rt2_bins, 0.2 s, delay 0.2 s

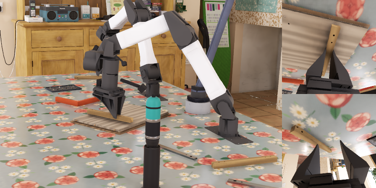R 173 -703 43, 43 -26 -87, 54 84 2, 60. L 373 71 37, 4 -6 -100, 86 51 0, 16. Camera 938 1542 473, -40 -89 -22, -92 40 2

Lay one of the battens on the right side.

0 128 128 128 128 128 128 50 129 127 127 128 128 128 235
